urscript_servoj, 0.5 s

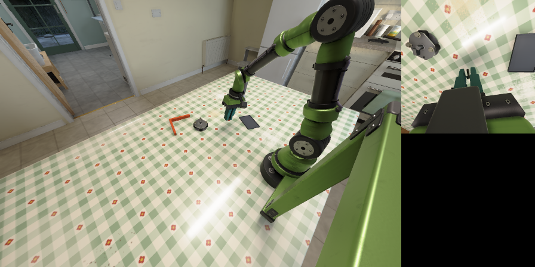R joints 3 14 -9 122 1 50 -16, 341 -44 88, 5 12 -99, -35 -93 -13, 13. Camera 38 445 547, 50 -47 -73, -69 -73 0
servoj([0.0602, 0.2488, -0.1658, 2.1365, 0.0219, 0.8690, -0.2714])
rq_move(218)

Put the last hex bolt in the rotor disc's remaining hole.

servoj([0.0712, 0.2279, -0.0986, 2.1618, 0.0296, 0.7788, -0.4963])
rq_move(254)
